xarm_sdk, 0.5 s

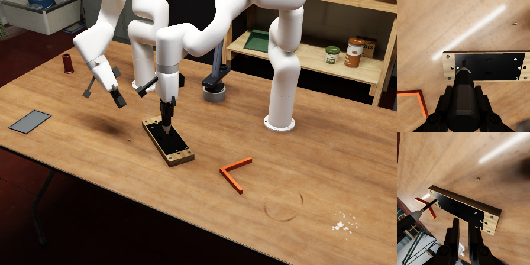R 421 -189 152, 10 61 -78, -55 -62 -56, 12. L 453 45 210, 5 -4 -100, -59 -81 0, 30. Camera 1548 773 1049, -71 -39 -58, -48 88 0
right.set_servo_cartesian([421.0, -189.5, 151.6, -144.4, 15.9, -30.2])
right.set_gripper_position(117)
left.set_servo_cartesian([453.4, 44.8, 210.3, 179.9, -3.3, -36.0])
left.set_gripper_position(286)

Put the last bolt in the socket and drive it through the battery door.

right.set_servo_cartesian([428.2, -165.0, 117.3, -163.2, -2.4, -1.2])
left.set_servo_cartesian([453.5, 44.8, 211.2, 179.9, -3.4, -36.0])
left.set_gripper_position(0)
